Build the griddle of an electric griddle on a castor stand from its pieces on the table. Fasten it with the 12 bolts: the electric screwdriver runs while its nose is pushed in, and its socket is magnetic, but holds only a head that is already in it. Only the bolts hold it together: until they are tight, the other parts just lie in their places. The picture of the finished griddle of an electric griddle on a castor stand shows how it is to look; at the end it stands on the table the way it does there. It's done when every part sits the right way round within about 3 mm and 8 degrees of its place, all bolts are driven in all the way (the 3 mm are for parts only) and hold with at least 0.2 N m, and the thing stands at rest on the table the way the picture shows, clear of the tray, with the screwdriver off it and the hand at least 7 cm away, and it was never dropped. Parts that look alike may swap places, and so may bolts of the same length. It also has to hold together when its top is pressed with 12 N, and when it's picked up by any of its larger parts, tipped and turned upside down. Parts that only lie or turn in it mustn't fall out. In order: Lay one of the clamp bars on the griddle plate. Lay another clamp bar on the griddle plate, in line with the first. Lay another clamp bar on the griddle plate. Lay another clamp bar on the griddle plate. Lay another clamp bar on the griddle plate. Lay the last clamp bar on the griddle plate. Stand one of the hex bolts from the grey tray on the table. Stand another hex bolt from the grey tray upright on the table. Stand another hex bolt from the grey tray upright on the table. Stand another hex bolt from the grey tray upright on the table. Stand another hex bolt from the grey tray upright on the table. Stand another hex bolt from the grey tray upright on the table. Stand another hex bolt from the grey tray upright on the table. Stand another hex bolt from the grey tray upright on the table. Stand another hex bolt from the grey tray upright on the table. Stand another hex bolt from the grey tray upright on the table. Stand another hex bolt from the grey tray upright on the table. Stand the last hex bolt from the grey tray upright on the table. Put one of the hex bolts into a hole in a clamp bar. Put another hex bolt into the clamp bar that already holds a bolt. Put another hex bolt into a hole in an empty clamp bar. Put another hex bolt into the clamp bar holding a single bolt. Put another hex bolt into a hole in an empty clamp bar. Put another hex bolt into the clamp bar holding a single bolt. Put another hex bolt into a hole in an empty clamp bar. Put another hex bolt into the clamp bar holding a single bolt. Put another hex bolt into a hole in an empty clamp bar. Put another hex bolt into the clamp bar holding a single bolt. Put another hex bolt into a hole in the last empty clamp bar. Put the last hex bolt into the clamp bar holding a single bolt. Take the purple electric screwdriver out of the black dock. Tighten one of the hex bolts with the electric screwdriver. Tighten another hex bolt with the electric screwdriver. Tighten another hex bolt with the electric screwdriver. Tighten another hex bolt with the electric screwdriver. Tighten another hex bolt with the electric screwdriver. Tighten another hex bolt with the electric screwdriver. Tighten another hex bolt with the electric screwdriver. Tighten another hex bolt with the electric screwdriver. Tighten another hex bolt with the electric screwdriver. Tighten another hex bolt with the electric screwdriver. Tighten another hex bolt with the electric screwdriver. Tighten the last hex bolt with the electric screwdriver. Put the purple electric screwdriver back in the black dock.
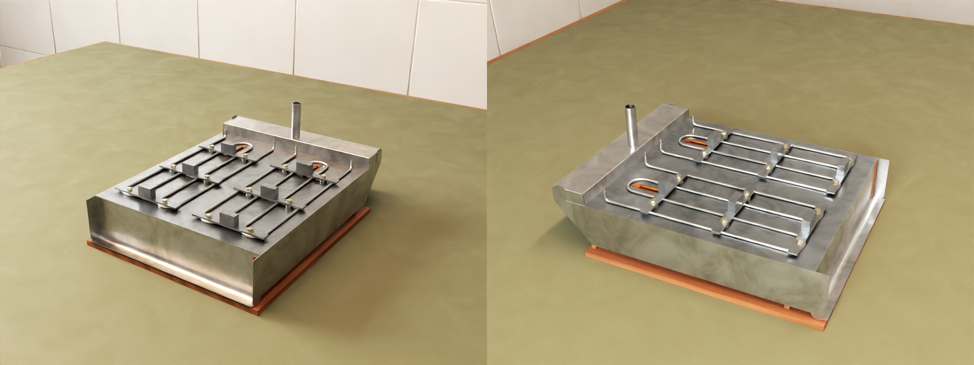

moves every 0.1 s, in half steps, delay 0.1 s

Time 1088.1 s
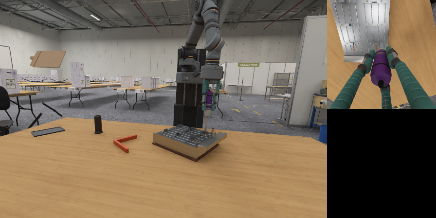C511 R556534443498600500498500600036e550410472

R485470514
R472468524500500500500
R460474533500500497500
R455478536501500496500
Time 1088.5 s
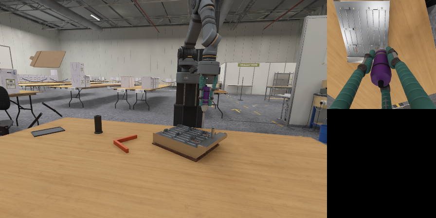C511 R550529447498600499498501600036e545404478

R458480533502500497500
R469488524
R484498515
R495506506
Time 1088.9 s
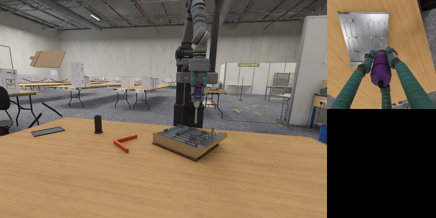C511 R543526453500600500498500600036e539402482

R500506500
R500502500
hold
hold
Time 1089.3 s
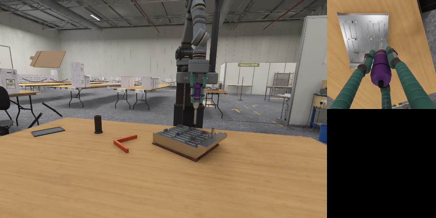C511 R543527453500600500498500600036e539402482

hold
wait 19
R498504503
R492512507
R490514510
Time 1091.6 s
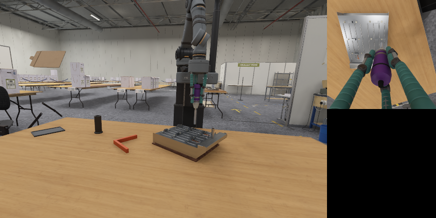C511 R543528453500600500498500600036e539403481

R490514510502500501500
R494510505
R497506500
hold
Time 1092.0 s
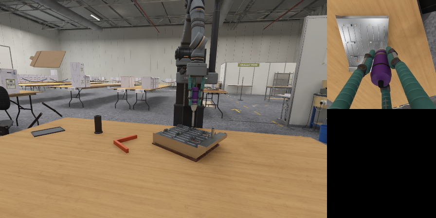C511 R541531455499600501498499600036e538404479

hold
hold
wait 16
R500502500
R500508500e500510500
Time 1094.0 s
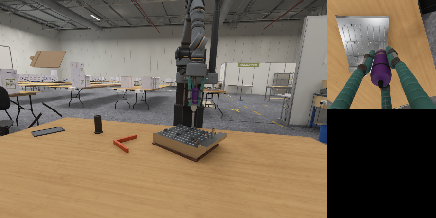C511 R541532455499600501498499600036e538404479

R500510500
R500508500e499512504
R500496500e500500500
hold
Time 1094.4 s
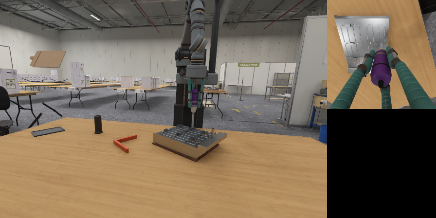C511 R541534455499600501498499600036e538406479

hold
hold
hold
hold
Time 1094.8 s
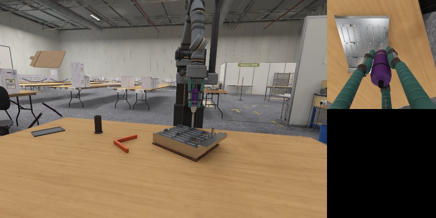C511 R541534455499600501498499600036e538406478

hold
hold
hold
hold
